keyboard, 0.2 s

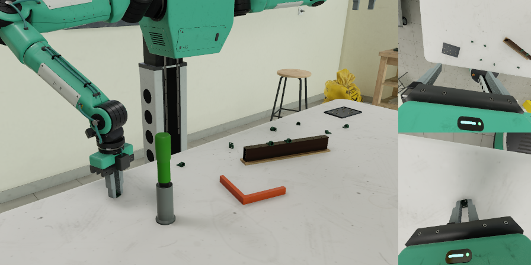R -220 487 815, 0 100 1, 53 -1 85, 15. L 617 39 1405, -1 100 0, -76 0 -65, 110. Base. Camera 500, 0 36 93, 100 0 0

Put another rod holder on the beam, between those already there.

R> d4 r16 w2 q1 x15
